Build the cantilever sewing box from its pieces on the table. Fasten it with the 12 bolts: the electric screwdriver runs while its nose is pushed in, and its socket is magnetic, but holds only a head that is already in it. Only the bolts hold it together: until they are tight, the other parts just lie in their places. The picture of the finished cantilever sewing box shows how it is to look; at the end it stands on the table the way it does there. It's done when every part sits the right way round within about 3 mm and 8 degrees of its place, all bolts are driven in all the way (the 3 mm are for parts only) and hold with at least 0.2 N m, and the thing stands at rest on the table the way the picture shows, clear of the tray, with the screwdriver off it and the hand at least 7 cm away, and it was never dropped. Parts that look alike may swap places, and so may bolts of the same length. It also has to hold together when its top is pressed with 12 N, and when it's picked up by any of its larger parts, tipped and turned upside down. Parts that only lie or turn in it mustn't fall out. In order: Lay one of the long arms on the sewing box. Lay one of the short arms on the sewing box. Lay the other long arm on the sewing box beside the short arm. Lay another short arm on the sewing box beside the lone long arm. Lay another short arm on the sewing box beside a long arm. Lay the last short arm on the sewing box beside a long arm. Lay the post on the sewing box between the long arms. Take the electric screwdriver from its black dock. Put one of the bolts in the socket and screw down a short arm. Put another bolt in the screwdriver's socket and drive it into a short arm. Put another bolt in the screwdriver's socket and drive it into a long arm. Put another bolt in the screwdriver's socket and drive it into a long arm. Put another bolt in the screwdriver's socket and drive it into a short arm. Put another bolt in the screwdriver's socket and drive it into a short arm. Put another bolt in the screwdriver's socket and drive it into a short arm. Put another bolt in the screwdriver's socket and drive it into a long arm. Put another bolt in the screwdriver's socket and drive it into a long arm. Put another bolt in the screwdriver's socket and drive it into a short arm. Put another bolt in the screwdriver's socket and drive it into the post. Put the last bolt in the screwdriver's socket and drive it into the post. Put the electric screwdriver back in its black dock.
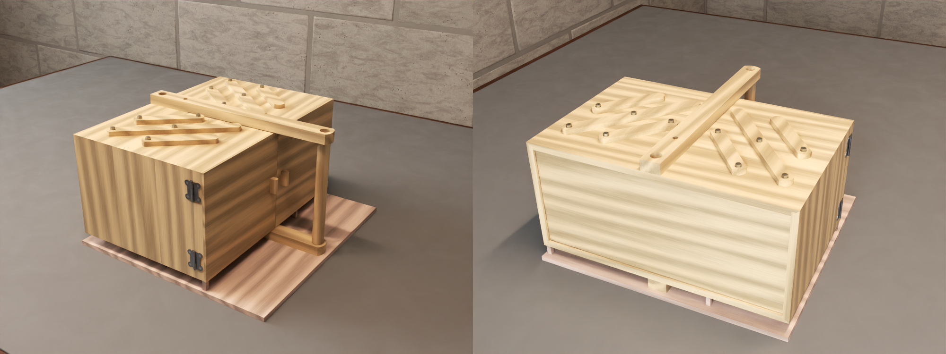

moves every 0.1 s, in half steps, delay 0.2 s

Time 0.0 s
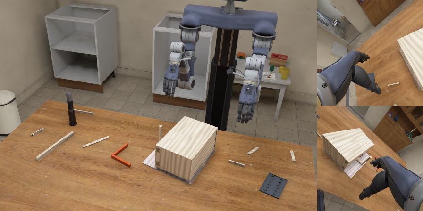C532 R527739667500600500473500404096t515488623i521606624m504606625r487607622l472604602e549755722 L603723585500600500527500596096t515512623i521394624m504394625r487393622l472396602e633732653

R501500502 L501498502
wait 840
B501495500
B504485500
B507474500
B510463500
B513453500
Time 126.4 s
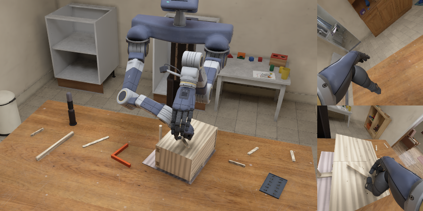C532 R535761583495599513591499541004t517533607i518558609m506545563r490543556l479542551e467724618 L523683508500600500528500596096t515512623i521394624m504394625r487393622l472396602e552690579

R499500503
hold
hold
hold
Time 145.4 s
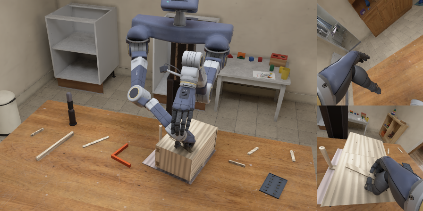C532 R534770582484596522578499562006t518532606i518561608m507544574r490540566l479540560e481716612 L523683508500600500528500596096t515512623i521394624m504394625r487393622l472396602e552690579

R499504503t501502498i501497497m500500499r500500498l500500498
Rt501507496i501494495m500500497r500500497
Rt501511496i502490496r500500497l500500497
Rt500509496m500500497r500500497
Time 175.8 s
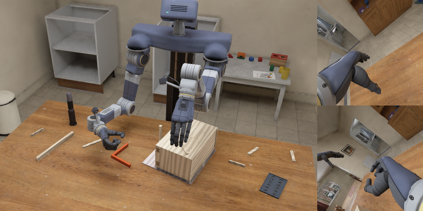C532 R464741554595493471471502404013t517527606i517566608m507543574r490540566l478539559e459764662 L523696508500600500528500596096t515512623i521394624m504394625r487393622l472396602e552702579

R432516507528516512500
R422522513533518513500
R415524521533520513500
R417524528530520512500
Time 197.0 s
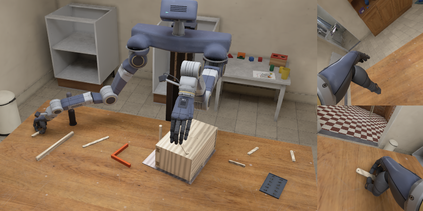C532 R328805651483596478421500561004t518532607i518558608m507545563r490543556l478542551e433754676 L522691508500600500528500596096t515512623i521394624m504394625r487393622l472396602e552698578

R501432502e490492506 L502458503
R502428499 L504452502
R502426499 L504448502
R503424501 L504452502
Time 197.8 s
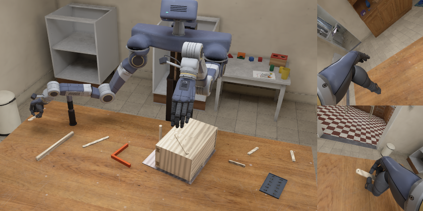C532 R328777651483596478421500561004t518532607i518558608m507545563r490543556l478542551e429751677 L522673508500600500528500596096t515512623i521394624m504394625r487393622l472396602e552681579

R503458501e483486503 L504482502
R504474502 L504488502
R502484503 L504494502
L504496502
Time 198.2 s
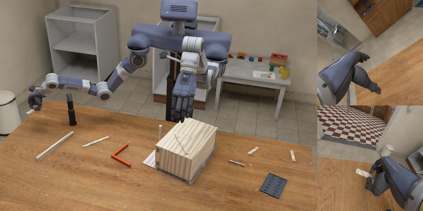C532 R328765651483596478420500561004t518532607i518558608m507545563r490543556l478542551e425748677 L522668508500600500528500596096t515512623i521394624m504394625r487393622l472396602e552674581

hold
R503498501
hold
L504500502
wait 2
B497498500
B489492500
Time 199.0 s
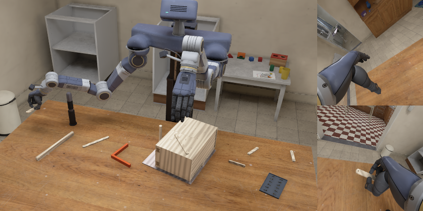C532 R328765651483596478420500561004t518532607i518558608m507545563r490543556l478542551e425748677 L522668508500600500528500596096t515512623i521394624m504394625r487393622l472396602e552673581

B478484500
B468476500
Rt499510494 B460470500
B454467500
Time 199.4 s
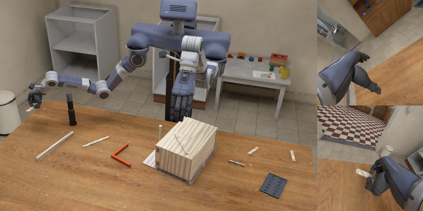C532 R326764658483596478420500560004t518532607i518558608m507545563r490543556l478542551e421748688 L521669514500600501528499596096t515512623i521394624m504394625r487393622l472396602e548673591

B452466500
B454466500
B459469500
B466475500
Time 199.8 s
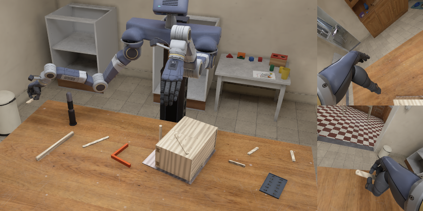C532 R318765680483596477420501561004t516533607i518558609m507545563r490543556l478542551e414748706 L512668537500600500528500596096t515512623i521394624m504394625r487393622l472396602e542673609

Rt501509494 B475482500
B486490500
hold
hold
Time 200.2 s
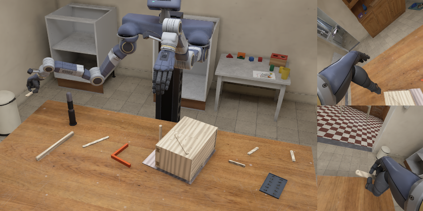C532 R311765698483596477420501560004t516533607i518558609m507545563r490543556l478542551e408748724 L505668556500600500528500596096t515512623i521394624m504394625r487393622l472396602e535673627

hold
hold
hold
hold
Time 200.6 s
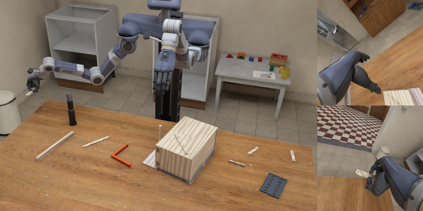C532 R311765697483596478420500560004t517533607i518558609m507545563r490543556l478542551e407748725 L506669555500600501527500596096t515512623i521394624m504394625r487393622l472396602e535673628

hold
hold
Rt501509495
hold
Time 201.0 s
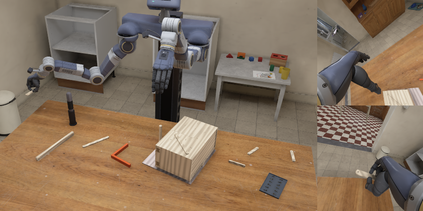C532 R310765699483596477420500561004t517533607i518558609m507545563r490543556l478542551e407748725 L505668556500600500528500596096t515512623i521394624m504394625r487393622l472396602e535673629

hold
hold
hold
hold
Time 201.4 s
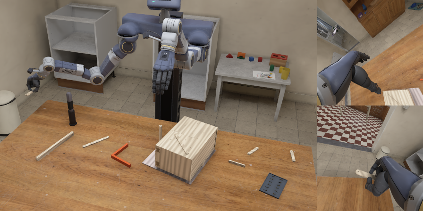C532 R311765699483596478420500560004t517533607i518558609m507545563r490543556l478542551e407748725 L505668556500600500528500596096t515512623i521394624m504394625r487393622l472396602e535673629

hold
hold
hold
hold
hold
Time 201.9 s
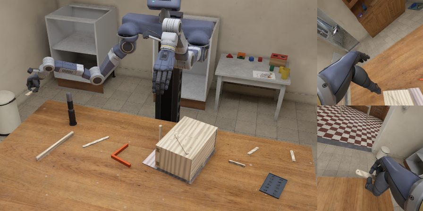C532 R311765699483596478420500560004t517533607i518558609m507545563r490543556l478542551e407748725 L505668556500600500528500596096t515512623i521394624m504394625r487393622l472396602e535673629

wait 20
R504494500498498501500
R510490497498496501500
R518480492497490502500
R530468485495482503500
R543456478493474504500
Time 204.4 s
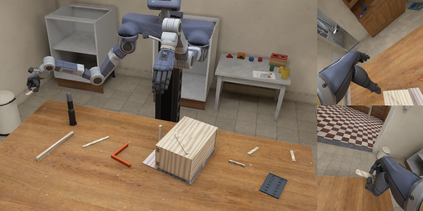C532 R312763697483595475418500557004t517533607i518558609m507545563r490543556l478542551e408749725 L505668556500600500528500596096t515512623i521394624m504394625r487393622l472396602e535673629

R555450468490468506500
R563448461487464505500
R568452458488462503500
R573460455488460503500e518514508
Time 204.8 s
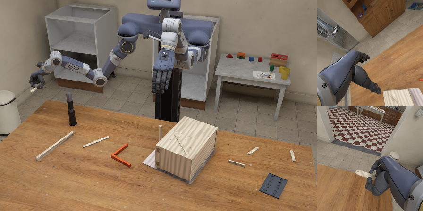C532 R324752690486593465407500537004t517533607i518558609m507545563r490543556l478542551e413752727 L505668556500600500528500596096t515512623i521394624m504394625r487393622l472396602e535673629

R576470451488460503500
R577476449487462501500
R578476448486462499500
R580480447486462499500
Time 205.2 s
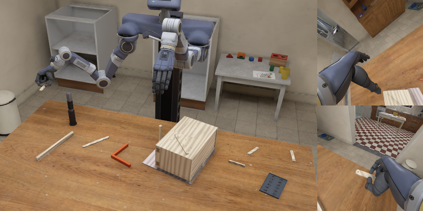C532 R338746680495589456401500511004t517533607i518558609m507545563r490543556l478542551e416755728 L505668556500600500528500596096t515512623i521394624m504394625r487393622l472396602e535673629

R578484448486462499500
R578484448486462496500e513508499
R580484447486462496500
R578486448488462495500
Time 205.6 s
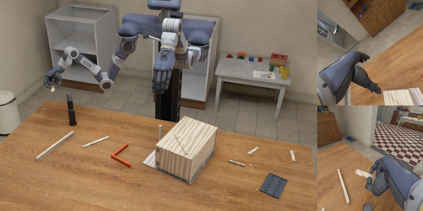C532 R359741666511584446402500479004t517533607i518558609m507545563r490543556l478542551e422758727 L505668556500600500528500596096t515512623i521394624m504394625r487393622l472396602e535673629

R580490447487462494500t501509495
R579490445487462494500
R579488445489462493500
R579490445489462493500
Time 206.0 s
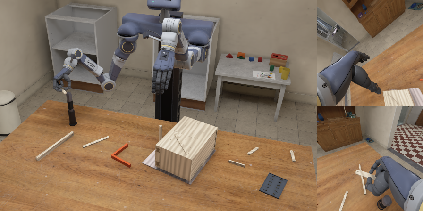C532 R377738653530578445412500452004t517533607i518558609m507545563r490543556l478542551e424760724 L505668556500600500528500596096t515512623i521394624m504394625r487393622l472396602e535673629

R577492446488462491500e498498489
R577494446490462490500
R577492446490462490500
R579494445491464489500
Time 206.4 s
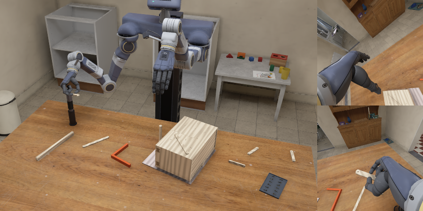C532 R395737641551571451430500428004t517533607i518558609m507545563r490543556l478542551e424760721 L505668556500600500528500596096t515512623i521394624m504394625r487393622l472396602e535673629

R579494445492464491500
R579496445492464491500
R580498447494464490500
R585500455496468493500
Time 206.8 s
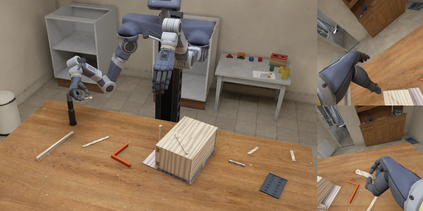C532 R411735630566564462451500413004t517533607i518558609m507545563r490543556l478542551e424759717 L505668556500600500528500596096t515512623i521394624m504394625r487393622l472396602e535673629

R588502465498474497500e501496481
R594506478499480503500
R595510489501484509500
R598514498503488512500
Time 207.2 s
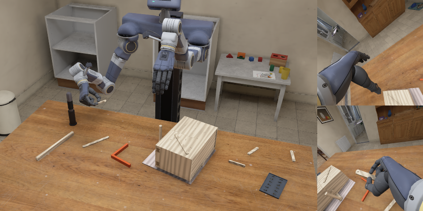C532 R433736621576561479474499404004t517533607i518558609m507545563r490543556l478542551e424758711 L505668556500600500528500596096t515512623i521394624m504394625r487393622l472396602e535673629

R600516502504490514500
R604516504502490515500
R602516505502490515500
R601516506502490515500
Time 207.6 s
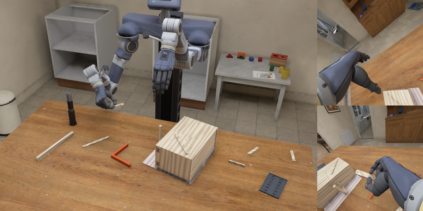C532 R455740621571569487482499402004t517533607i518558608m507545563r490543556l478542551e430760710 L505668556500600500528500596096t515512623i521394624m504394625r487393622l472396602e535673629

R600516505502490515500e509500483
R601518504502492515500
R602518505500492516500
R602516505500490516500
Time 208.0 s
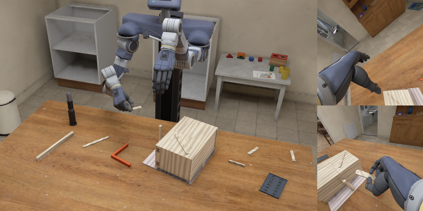C532 R474744622564577493489500401004t517533607i518557608m507545563r490543556l478542551e432761707 L505668556500600500528500596096t515512623i521394624m504394625r487393622l472396602e535673629

R602516505500490516500
R601518504502490515500t501510494
R600518505500490516500i502490494e512478442
R601518506499492514500
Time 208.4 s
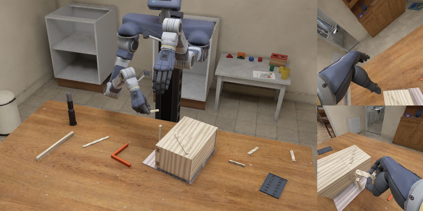C532 R497749623554584498497499400004t517533607i519557608m507545563r490543556l478542551e435759700 L505668556500600500528500596096t515512623i521394624m504394625r487393622l472396602e535673629

R602518505499492514500
R602518505499490514500
R603518507499490514500
R601516506497490515500e553462439
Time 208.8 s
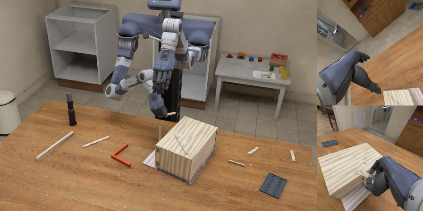C532 R519753623543590502504500400003t517533607i519557608m507545563r490543556l478542551e441754686 L505668556500600500528500596096t515512623i521394624m504394625r487393622l472396602e535673629

R598516506497490515500t501510493i501491496
R588520504498492513500
R572520504499494510500
R549518504498496508500
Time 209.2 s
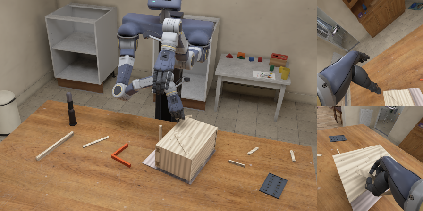C532 R544759624531595504512500401003t517532608i519556607m507545563r490543556l478542551e456745671 L506668556500600500528500596096t515512623i521394624m504394625r487393622l472396602e535673629

R530516504498496504500
R515514503
R504510502500500500500
R498506501i501492497
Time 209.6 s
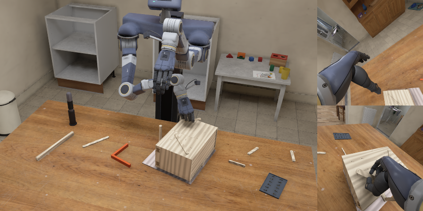C532 R552763625527596504515500401003t517532608i519556607m507545563r490543556l478542551e463743670 L506668556500600500528500596096t515512623i521394624m504394625r487393622l472396602e535673629

R498504501
Rt501511492
R498502504
hold
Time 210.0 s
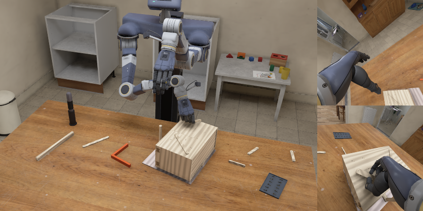C532 R552764624527596504515500401003t517533608i518557608m507545563r490543556l478542551e463743670 L506668556500600500528500596096t515512623i521394624m504394625r487393622l472396602e535673629

hold
Ri502491496
hold
hold
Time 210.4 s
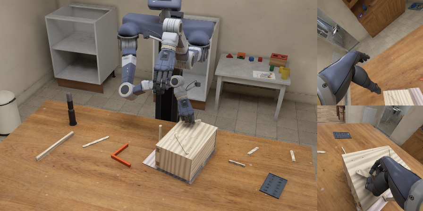C532 R551764625527596504515500401003t517533607i518557608m507545563r490543556l478542551e462743670 L506668556500600500528500596096t515512623i521394624m504394625r487393622l472396602e535673629

Rt501510493i501491495
Rt501509493i501491495
Rt501508494
hold
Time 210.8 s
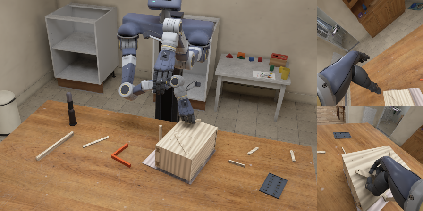C532 R551764625527596504515500401003t518533607i518557609m507545563r490543556l478542551e462743670 L506668556500600500528500596096t515512623i521394624m504394625r487393622l472396602e535673629

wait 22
Rt501508495
hold
hold
hold
hold
hold
hold
hold
hold
hold
hold
hold
Ri502491494
hold
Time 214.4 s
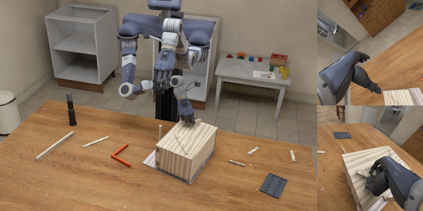C532 R551764625527596504515500401003t518533606i519557609m507545563r490543556l478542551e462743670 L506668556500600500528500596096t515512623i521394624m504394625r487393622l472396602e535673629

Ri501490494
hold
hold
hold
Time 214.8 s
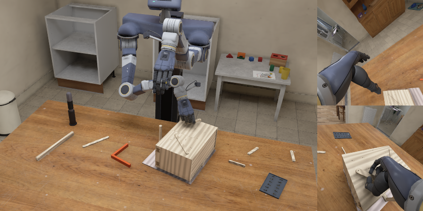C532 R551764625527596504515500401003t518533606i519557609m507545563r490543556l478542551e462743670 L506668556500600500528500596096t515512623i521394624m504394625r487393622l472396602e535673629

R499502503499502503500
R498506501498504508500
R499508503497508515500
R499510503497510518500
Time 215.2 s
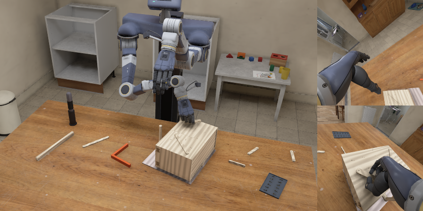C532 R551765624525597504514500401003t518533607i518557609m507545563r490543556l478542551e463743670 L506668556500600500528500596096t515512623i521394624m504394625r487393622l472396602e535673629

R501510502497508515500
R498508501
R498506501
hold
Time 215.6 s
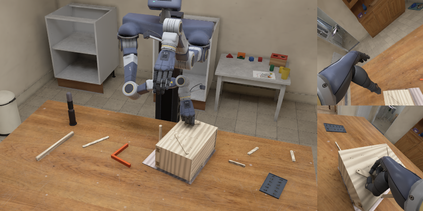C532 R551768624514599501508500400003t518533607i518557609m507545563r490543556l478542551e468741668 L506668556500600500528500596096t515512623i521394624m504394625r487393622l472396602e535673629

R499502503
R499502503
R499502503
R499504503i502490494e498496497
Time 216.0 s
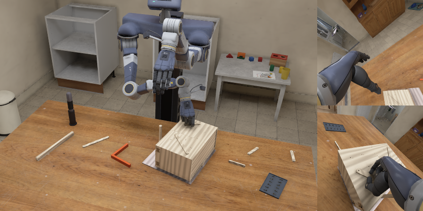C532 R551768624514599501508500400003t518533607i518557609m507545563r490543556l478542551e468741669 L506668556500600500528500596096t515512623i521394624m504394625r487393622l472396602e535673629

hold
hold
hold
hold
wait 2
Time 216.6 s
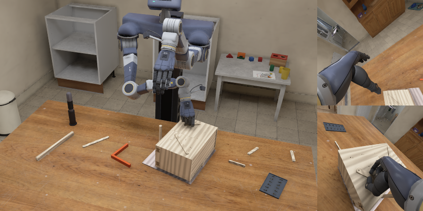C532 R551768624514599501508500400003t518534606i518558609m507545563r490543556l478542551e467740668 L506668556500600500528500596096t515512623i521394624m504394625r487393622l472396602e535673629

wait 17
Rt501508496
hold
hold
hold
hold
hold
Ri503489493
hold
Ri501489493
R502500503500500500500t499508496i498490494
hold
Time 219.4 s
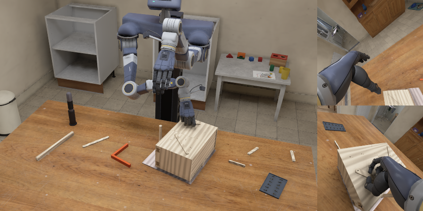C532 R550769624514599501508500400003t519533607i522557608m507545563r490543556l478542551e467741668 L505668556500600500528500596096t515512623i521394624m504394625r487393622l472396602e535673629

Rt501508495
Rt500503500i498506503m500499508r500498508l501498506
R499498498i498508505
Rr500499506l500499505
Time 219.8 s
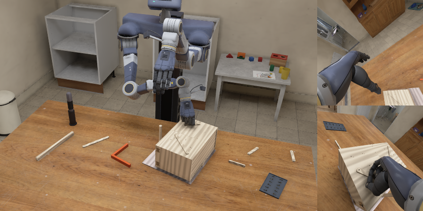C532 R551769625514599501508500400000t518537605i520550604m507544565r490542558l479541552e467741668 L506668556500600500528500596096t515512623i521394624m504394625r487393622l472396602e535673629

Rt500500501i499504502m499500505r500499504l500499504
Ri499504502
Ri499504502
hold
